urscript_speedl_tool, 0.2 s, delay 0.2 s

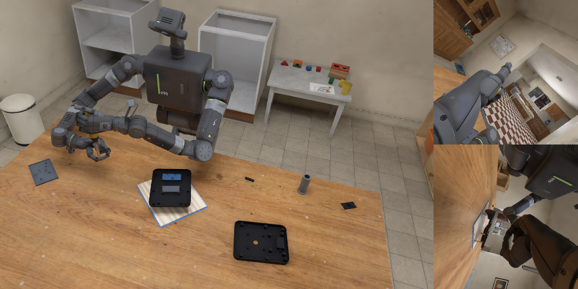R -418 1003 1045, 65 31 -70, 76 -14 64, 0, tips 17 39 107, 19 51 108, 7 45 63, -10 43 56, -22 42 51. L -465 727 1016, -85 -12 51, 49 16 85, 0, tips 66 -95 79, 22 -44 79, 5 -41 77, -11 -41 76, -29 -47 75. Base. Camera 1126, 5 65 76, 100 -7 0

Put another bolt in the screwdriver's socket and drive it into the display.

speedl(in_tool([-0.045, 0.029, 0.099, -0.16, -0.12, -0.21]), a=5) # right
rq_move(255) # right
set_thumb([0.000, 0.000, 0.000]) # right
set_index([0.000, 0.000, 0.000]) # right
set_middle([0.000, 0.000, 0.000]) # right
set_ring([0.000, 0.000, 0.000]) # right
set_little([0.000, 0.000, 0.000]) # right
speedl(in_tool([-0.028, -0.008, 0.031, 0.00, 0.00, 0.00]), a=5) # left
rq_move(255) # left
set_thumb([0.000, 0.000, 0.000]) # left
set_index([0.000, 0.000, 0.000]) # left
set_middle([0.000, 0.000, 0.000]) # left
set_ring([0.000, 0.000, 0.000]) # left
set_little([0.000, 0.000, 0.000]) # left
set_base([0.000, 0.000, 0.00])
